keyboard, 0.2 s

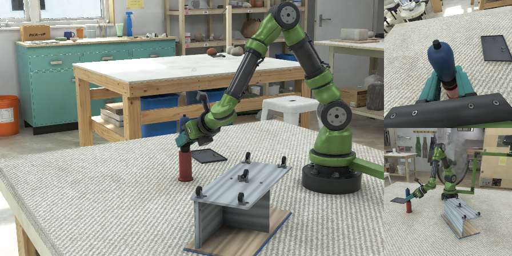R -27 417 1599, -49 53 69, 81 0 58, 33. Camera 540, 0 23 97, 100 2 0

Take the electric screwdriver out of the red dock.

> x10
